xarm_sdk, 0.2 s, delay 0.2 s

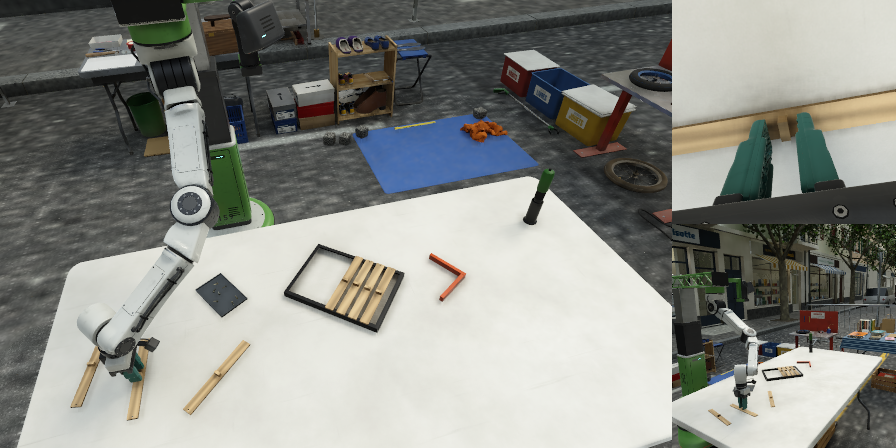R 806 -244 27, 0 0 -100, 100 -5 0, 24. Base. Camera 1449 168 1032, -72 16 -68, 24 97 -3
arm.set_servo_cartesian([805.5, -244.0, 27.4, 179.9, 0.2, 87.3])
arm.set_gripper_position(215)
base.move(0.0, 0.0, 0.0)

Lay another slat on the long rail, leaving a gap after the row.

arm.set_servo_cartesian([805.7, -244.2, 20.2, 179.9, 0.2, 87.3])
arm.set_gripper_position(0)
